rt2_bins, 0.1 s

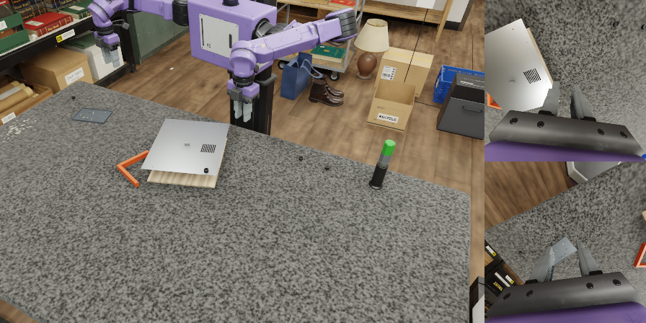R 413 -343 225, 1 0 -100, 2 100 0, 44. L 410 331 232, 0 0 -100, 0 100 0, 25. Base. Camera 1252 941 919, -62 -45 -65, -60 80 1

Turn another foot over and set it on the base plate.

0 133 114 121 128 128 123 135 128 128 128 128 128 128 188 128 128 128
